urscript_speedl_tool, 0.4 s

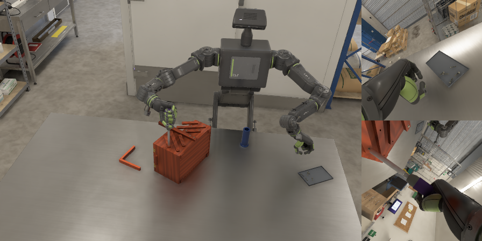R -37 967 1250, 10 14 -99, 99 10 11, 0, tips 35 64 103, 20 37 69, 6 36 69, -10 33 64, -21 37 55. L 645 1252 1390, 1 99 -10, -99 0 -11, 1, tips 18 -35 107, 19 -58 107, 6 -44 74, -10 -40 66, -21 -40 59. Base. Camera 2090, 1 60 80, 100 -1 0

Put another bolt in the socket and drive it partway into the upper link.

speedl(in_tool([0.004, 0.001, 0.001, 0.00, 0.00, 0.00]), a=5) # right
rq_move(255) # right
set_thumb([0.000, 0.000, 0.000]) # right
set_index([0.000, 0.000, 0.000]) # right
set_middle([0.000, 0.000, 0.000]) # right
set_ring([0.000, 0.000, 0.000]) # right
set_little([-0.001, 0.003, 0.000]) # right
speedl(in_tool([0.000, 0.000, 0.000, 0.00, 0.00, 0.00]), a=5) # left
rq_move(253) # left
set_thumb([0.000, 0.000, 0.000]) # left
set_index([0.000, 0.000, 0.000]) # left
set_middle([0.000, 0.000, 0.000]) # left
set_ring([0.000, 0.000, 0.000]) # left
set_little([0.000, 0.000, 0.000]) # left
set_base([0.000, 0.000, 0.000])
